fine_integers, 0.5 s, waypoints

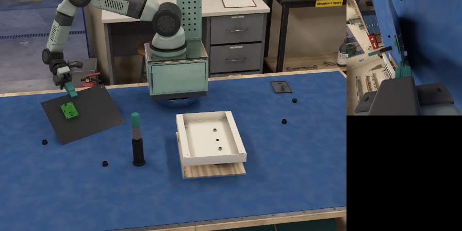R 84 -450 102, 77 40 -50, -45 -23 -87, 1. Camera 1823 -196 1024, -85 8 -52, 11 99 -3
8423,-44988,10157,-18476,11281,-6507,110

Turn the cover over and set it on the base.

13954,-41146,19976,-22817,14486,-3477,16
